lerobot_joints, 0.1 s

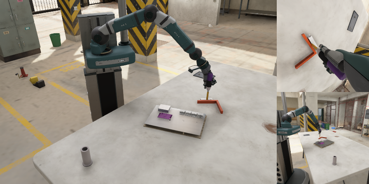R joints -65 61 76 5 -105, 399 637 143, 79 30 -54, -61 51 -60, 0, tips 71 93 78, 22 50 86, 5 41 73. Torso joints 716. Base. Camera 1520 -132 815, -85 21 -48, 26 96 -4
{"j1.pos": -64.8, "j2.pos": 61.3, "j3.pos": 76.2, "j4.pos": 4.9, "j5.pos": -104.8, "grip.pos": 0, "thumb_x.pos": 70.6, "thumb_y.pos": 93.4, "thumb_z.pos": 77.6, "index_x.pos": 21.9, "index_y.pos": 50.0, "index_z.pos": 85.7, "middle_x.pos": 4.7, "middle_y.pos": 41.2, "middle_z.pos": 72.6, "t1.pos": 716.0, "forward.pos": 0.0, "left.pos": 0.0, "turn_left.pos": 0.0}

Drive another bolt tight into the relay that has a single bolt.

{"j1.pos": -64.7, "j2.pos": 61.7, "j3.pos": 75.8, "j4.pos": 4.8, "j5.pos": -105.1, "grip.pos": 0, "thumb_x.pos": 64.5, "thumb_y.pos": 95.6, "thumb_z.pos": 79.6, "index_x.pos": 22.0, "index_y.pos": 48.3, "index_z.pos": 80.5, "middle_x.pos": 4.9, "middle_y.pos": 42.3, "middle_z.pos": 65.7, "t1.pos": 716.0, "forward.pos": 0.0, "left.pos": 0.0, "turn_left.pos": 0.0}
